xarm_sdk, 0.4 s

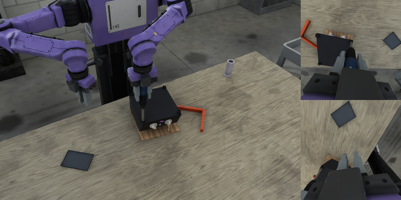R 432 -322 232, 0 1 -100, -86 -52 0, 20. L 534 -130 257, 0 0 -100, -16 -99 0, 34. Base. Camera 1193 -460 919, -64 35 -68, 48 88 1
right.set_servo_cartesian([432.1, -322.5, 231.9, -179.8, 0.5, -58.9])
right.set_gripper_position(180)
left.set_servo_cartesian([534.3, -130.1, 257.4, 180.0, 0.1, -9.0])
left.set_gripper_position(307)
base.move(0.0, 0.0, 0.0)

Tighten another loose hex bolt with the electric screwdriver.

right.set_servo_cartesian([431.8, -322.3, 232.1, -179.8, 0.5, -58.9])
left.set_servo_cartesian([534.3, -130.2, 256.7, 180.0, 0.1, -8.9])
left.set_gripper_position(0)
